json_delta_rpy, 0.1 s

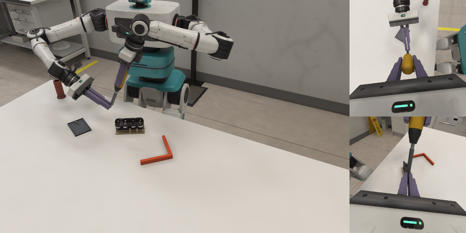R 420 -35 129, -3 82 -57, 100 4 0, 4. L 416 41 262, 2 -43 -90, -100 -6 1, 36. Base. Camera 1291 561 799, -77 -25 -59, -30 95 -2

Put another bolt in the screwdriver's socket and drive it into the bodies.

{"right": {"position": {"x": 0.2, "y": 0.2, "z": -0.9}, "rotation": {"roll": -0.2, "pitch": 0.0, "yaw": 0.0}, "grip": 0.15}, "left": {"grip": 0.00}}
